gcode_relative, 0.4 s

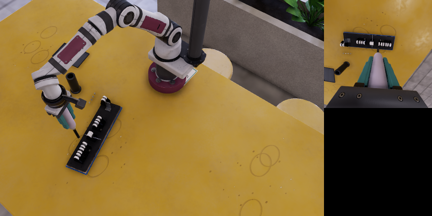R 476 -54 976, -2 -2 -100, 96 28 -2, 29. Camera 673 495 1875, -41 -32 -85, -62 79 0

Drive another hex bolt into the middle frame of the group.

G91 G1 X14.2 Y34.7 Z-34.4 A0.7 B0.0 C0.4 S0.0
